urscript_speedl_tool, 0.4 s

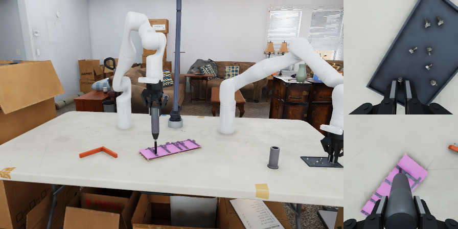R -77 305 1117, 0 100 1, -92 -1 39, 37. L 746 514 1059, 0 100 0, -49 0 87, 10. Camera 542, 0 28 96, 100 0 0

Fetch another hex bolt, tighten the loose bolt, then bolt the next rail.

speedl(in_tool([0.000, 0.001, 0.001, 0.00, 0.00, 0.00]), a=5) # right
rq_move(255) # right
speedl(in_tool([0.000, 0.000, 0.000, 0.00, 0.00, 0.00]), a=5) # left
rq_move(238) # left
